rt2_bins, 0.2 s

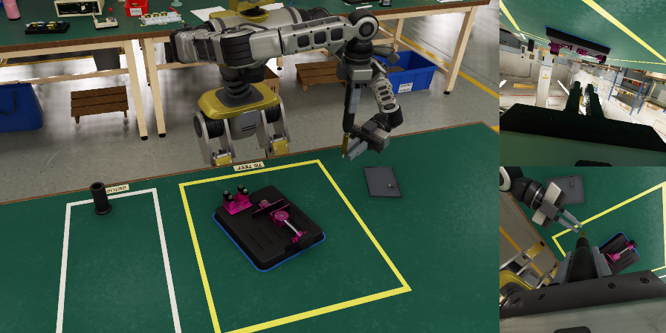R 457 76 300, 0 0 -100, 92 -38 0, 34. L 451 103 129, 26 -94 -24, 96 27 -3, 12. Base. Camera 1231 -603 841, -72 36 -60, 45 89 0

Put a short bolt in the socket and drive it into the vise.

0 136 113 128 128 128 128 199 129 139 126 134 154 135 228 128 128 128
